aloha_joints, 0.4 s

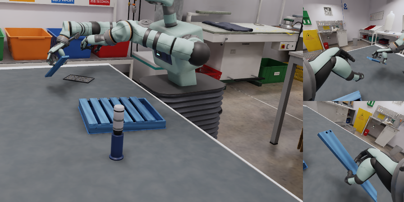R joints 94 45 -61 80 90 -66 74, 676 -26 143, -8 40 -91, 99 16 -1, 17, tips 14 18 91, 14 58 92, 5 37 53. L joints 81 85 -47 109 111 -44 64, 592 177 268, 4 -71 -70, -99 9 -14, 29, tips 13 -11 105, 13 -67 106, 5 -37 62. Torso joints 131. Base. Camera 1020 1501 567, -46 -82 -35, -88 46 9
[1.409, 1.489, -0.822, 1.896, 1.941, -0.776, 1.118, 0.36, 0.013, -0.011, 0.105, 0.013, -0.067, 0.106, 0.005, -0.037, 0.062, 1.634, 0.789, -1.063, 1.404, 1.574, -1.159, 1.297, 0.21, 0.014, 0.018, 0.091, 0.014, 0.058, 0.092, 0.005, 0.037, 0.053, 0.131, 0.000, 0.000, 0.000]

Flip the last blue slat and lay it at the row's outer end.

[1.360, 1.426, -0.831, 1.900, 1.724, -0.522, 1.369, 0.35, 0.013, -0.011, 0.105, 0.013, -0.067, 0.106, 0.005, -0.037, 0.062, 1.566, 0.820, -0.912, 1.375, 1.767, -1.036, 1.175, 0.02, 0.014, 0.024, 0.089, 0.015, 0.051, 0.089, 0.005, 0.037, 0.053, 0.132, 0.000, 0.000, 0.000]
